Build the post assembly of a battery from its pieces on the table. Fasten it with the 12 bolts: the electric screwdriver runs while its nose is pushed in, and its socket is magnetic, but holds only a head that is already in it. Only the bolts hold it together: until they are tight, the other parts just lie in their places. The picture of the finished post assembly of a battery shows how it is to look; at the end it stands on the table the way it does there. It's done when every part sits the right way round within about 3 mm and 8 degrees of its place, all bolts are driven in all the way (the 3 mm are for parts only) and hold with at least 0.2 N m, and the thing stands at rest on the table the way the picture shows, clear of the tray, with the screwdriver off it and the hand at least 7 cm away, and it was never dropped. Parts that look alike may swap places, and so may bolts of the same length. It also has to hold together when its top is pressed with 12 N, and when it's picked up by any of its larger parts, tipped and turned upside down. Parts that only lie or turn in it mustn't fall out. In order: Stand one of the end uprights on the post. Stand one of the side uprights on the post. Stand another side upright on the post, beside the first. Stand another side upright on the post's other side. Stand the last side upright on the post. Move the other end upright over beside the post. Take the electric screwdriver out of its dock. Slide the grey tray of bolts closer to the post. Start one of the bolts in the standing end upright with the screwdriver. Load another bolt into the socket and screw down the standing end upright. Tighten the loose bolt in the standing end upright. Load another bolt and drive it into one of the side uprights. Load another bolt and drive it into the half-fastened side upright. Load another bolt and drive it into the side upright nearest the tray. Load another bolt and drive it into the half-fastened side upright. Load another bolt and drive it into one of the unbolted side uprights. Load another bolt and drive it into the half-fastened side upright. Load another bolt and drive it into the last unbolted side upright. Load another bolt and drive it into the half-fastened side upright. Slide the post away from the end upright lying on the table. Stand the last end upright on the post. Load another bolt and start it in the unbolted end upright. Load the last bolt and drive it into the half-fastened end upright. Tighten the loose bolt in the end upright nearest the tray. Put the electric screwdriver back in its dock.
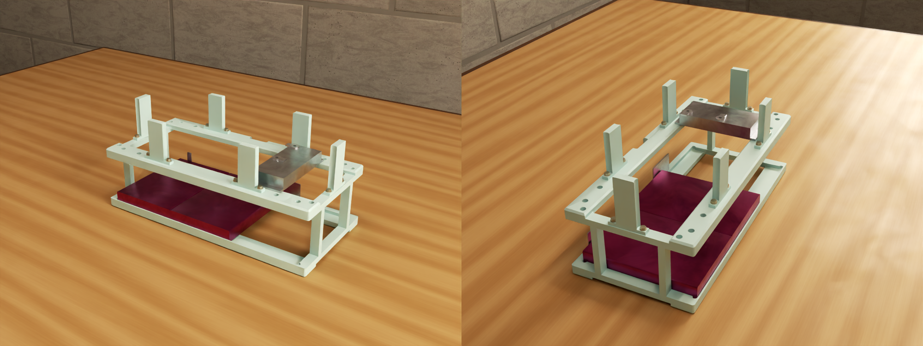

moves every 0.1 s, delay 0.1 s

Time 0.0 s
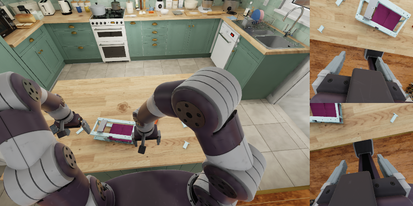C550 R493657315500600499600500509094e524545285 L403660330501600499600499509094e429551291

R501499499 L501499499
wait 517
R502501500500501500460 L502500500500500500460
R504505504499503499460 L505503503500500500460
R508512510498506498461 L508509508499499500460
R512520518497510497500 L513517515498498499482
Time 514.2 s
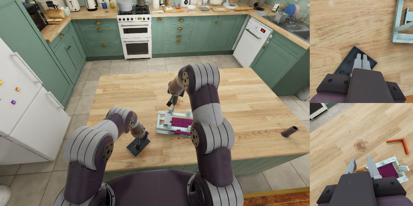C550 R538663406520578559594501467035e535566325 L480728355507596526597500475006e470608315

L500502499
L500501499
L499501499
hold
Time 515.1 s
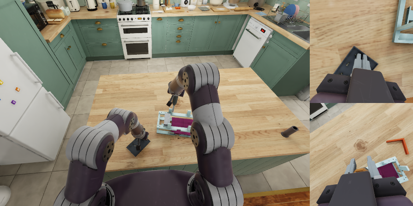C550 R538663406520578560594501467035e535566325 L480730356507596526597500475006e470610315

hold
hold
hold
hold
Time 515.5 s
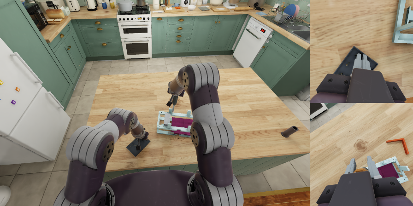C550 R538663406520578559594501467035e535566325 L480730356507596526597500475006e470610315

L499499499
hold
hold
L500500499500500499494
hold
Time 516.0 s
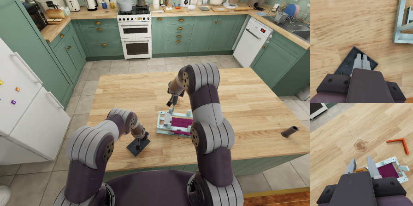C550 R538663406520578559594501467035e535566325 L480730356507596526597500475006e470610315

hold
hold
hold
hold
hold
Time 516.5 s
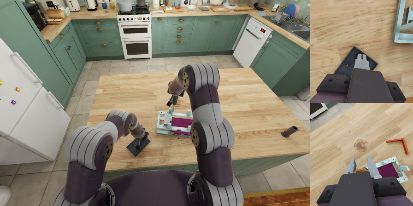C550 R538663406520578559594501467035e535566325 L480730356508596526597499475002e469610314

hold
hold
hold
hold
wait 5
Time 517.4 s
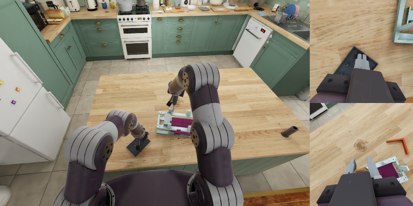C550 R538663406520578559594501467035e535566325 L480730356508596526597499475002e469610314

hold
hold
hold
hold
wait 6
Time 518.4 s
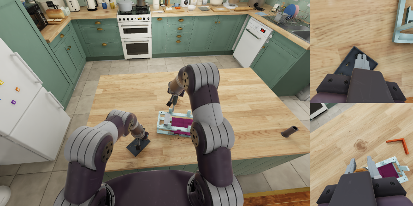C550 R538663406520578559594501467035e535566325 L480730356508596526597499475002e469610314

hold
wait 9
R499499498
R498500498
R498501498
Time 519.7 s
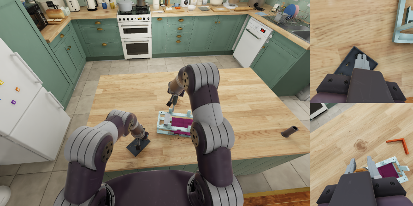C550 R538663406520578560594501467035e535566325 L480730356508596526597499475002e469610314

R499501498
R499501498
R499501498
R500501498
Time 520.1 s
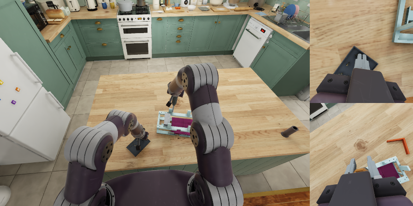C550 R538664406520578560594501467035e535567325 L480730356508596526597499475002e469610314

R500500498
R500500498
hold
R499500498
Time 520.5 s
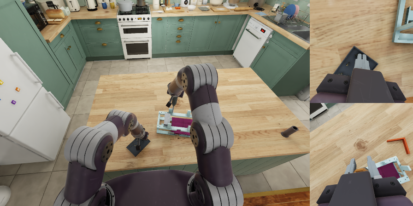C550 R538665406520578559594501467035e535568326 L480730356508596526597499475002e469610314

hold
R499500498
R500500498
R500500498
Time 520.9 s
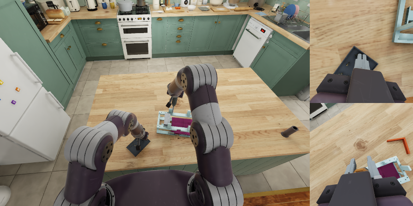C550 R538666406520578559594501467035e534568326 L480730356508596526597499475002e469610314

hold
R499500498
hold
R500500498
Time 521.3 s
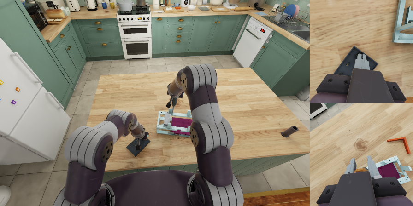C550 R538666406520578559594501467035e534569326 L480730356508596526597499475002e469610314

R500500498
R500498498 L500499499
hold
hold
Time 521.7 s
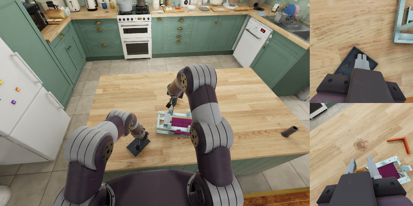C550 R538667406520578560594501467035e534569326 L480730356508596526597499475002e469610314

hold
R499498498
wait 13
R500500498
R500503498
R499506498
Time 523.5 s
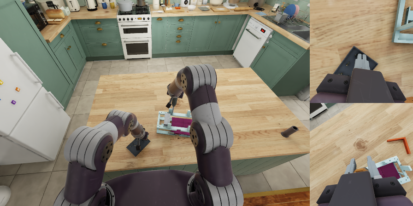C550 R538667406520578559594501467035e534569326 L480730356508596526597499475002e469611313

R499506498
R500505499
hold
R500504499
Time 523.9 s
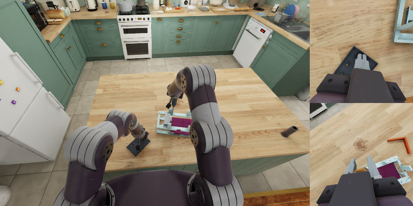C550 R538668406520578560594501467035e534570327 L480730356508596526597499475002e469611314

hold
hold
hold
hold
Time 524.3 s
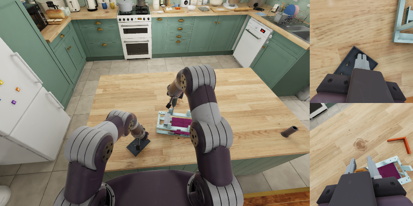C550 R538668406520578560594501467035e534570327 L480730356508596526597499475002e469611314

hold
hold
hold
hold
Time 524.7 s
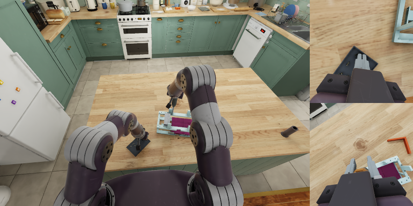C550 R538668406520578560594501467035e534570327 L480730356508596526597499475002e469611314

hold
hold
hold
R499503498
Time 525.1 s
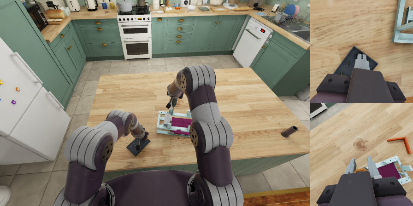C550 R538668406520578560594501467035e534570327 L480730356508596526597499475002e469611314

hold
hold
R500504499
hold
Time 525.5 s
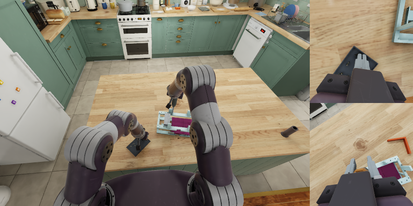C550 R538668406520578560594501467035e534570327 L480730356508596526597499475002e469611314

hold
hold
hold
hold
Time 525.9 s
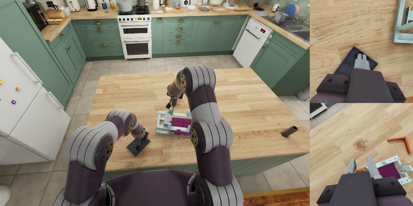C550 R538668406520578560594501467035e534570327 L480730356508596526597499475002e469611314

hold
R499503498
hold
hold
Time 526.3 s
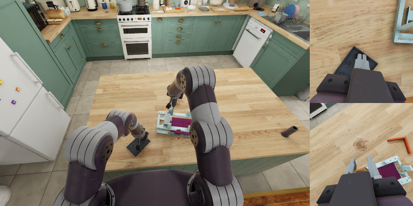C550 R538668406520578560594501467035e534570327 L480730356508596526597499475002e469611314

R500504499
hold
hold
hold
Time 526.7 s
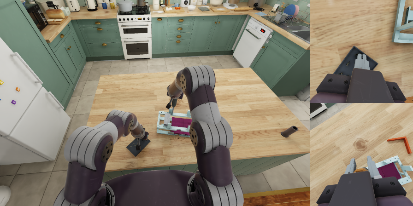C550 R538669406520578560594501467035e534570328 L480730356508596526597499475002e469611314

hold
R500503498
hold
hold
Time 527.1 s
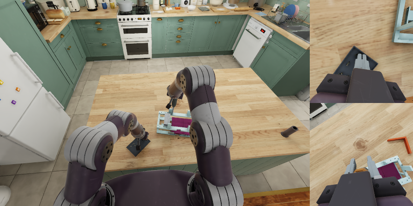C550 R538669406520578560594501467035e534570328 L480730356508596526597499475002e469611314

hold
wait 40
R500499498 L499496499
R500493498 L499490499500499500500
R505483498500500501500 L501487497498492497500
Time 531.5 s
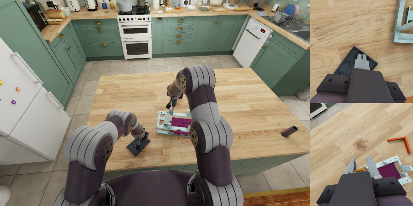C550 R538668406520578560594501467035e534570327 L480729356508596526597499475002e469610314

R512470497 L502487495494481493500
R521466493500501503500 L503490493491472490500
R527472490500503507500 L504495492490467489500
R530479489501504509500 L505499493489465488500
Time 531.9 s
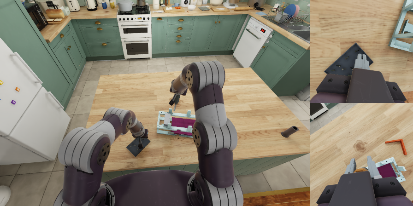C550 R543658405518578559594504467035e539563322 L481724354510597521599490501002e468605313

R530485489501505510500 L505500493488465487500
R530487488502505510500 L505499494488465487500
R530486487503505510500 L505499494488465488500
R526487483503504510500 L505499493487466488500
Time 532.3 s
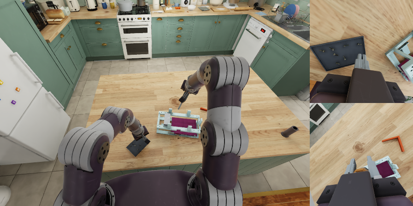C550 R555651401510579560590518461035e548556316 L483724352519597512581478554002e465606314

R519489479502503510500 L504498493487467487500
R505493472501500510500 L504498494487467487500
R490497463500497510500 L504499494486467487500
R481499458500496510500e499495471 L504499494486469487500
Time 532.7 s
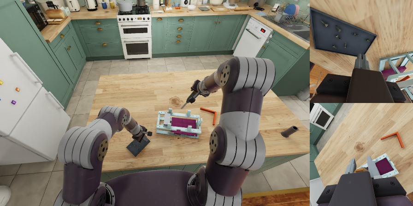C550 R563647393500578562585533459035e555552308 L486724349533594506539481590002e462607316

R476501456500495510500 L504498494487472488500
R471509461499493510500 L503498495490479491500
R466519471499491509500 L502498498493486494500
R462529479499489508500 L501500498496493497500
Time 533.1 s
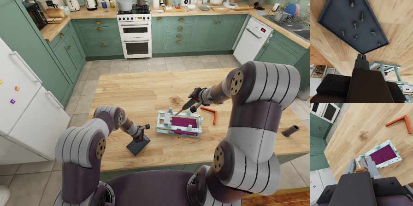C550 R555645376484577562582546465035e554548297 L488721348546589505497496600002e458607317

R461531483501488507500 L500500500499498499500
R461531483502488505500e495525510
R461531482503488504500
R462530482505487503500
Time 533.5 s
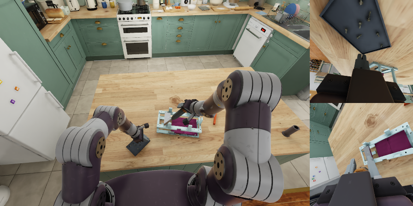C550 R539658369467574559582554479035e552555299 L488720348548587505490500600002e457606317

R462529484507486501500
R464531484508487500500e489532511
R468529486507489500500 Le500499504
R475523489505492500500
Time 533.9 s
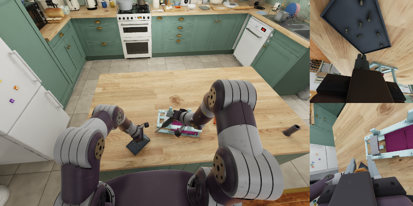C550 R523669363455567559583556500035e548565304 L488718348548587505490500600002e458604317

R484513494
R492508496
R496503497
L500499499
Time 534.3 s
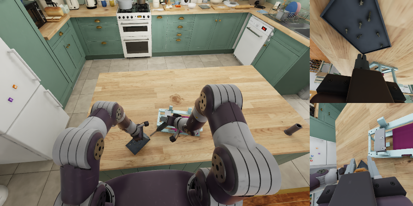C550 R516674360451564559583556508035e545571307 L488715348548587504491500600002e458601318

R499499498
hold
hold
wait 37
R500500498
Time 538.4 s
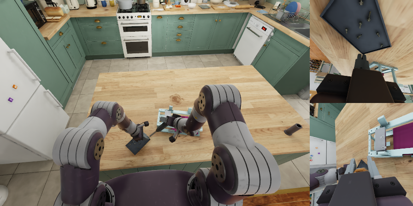C550 R515675360451564559583556508035e545571307 L488715348548587504491500600002e458601318

R499503498
R498505497
R497505497
R497503498 L500498499
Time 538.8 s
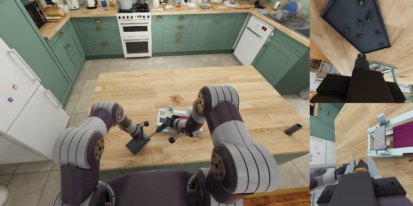C550 R515677359451564559583556508035e545572308 L488715348548587504491500600002e458601318

R497501498
R498500498
R499500498
R499501498 L500499499
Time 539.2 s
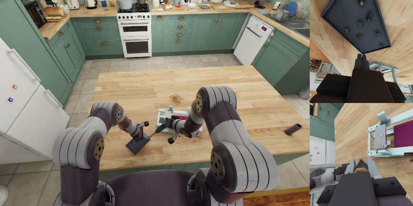C550 R514678359451564559583556508035e544574308 L488715348548587504491500600002e458601318

hold
hold
R499499499
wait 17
R499498498
hold
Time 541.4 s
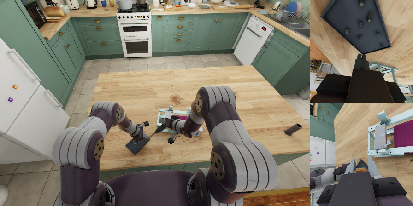C550 R514678359451564559583556508035e544574308 L488715348548588504491500600002e458601318

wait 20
R499499499
R498501499
R497502498
R497502498
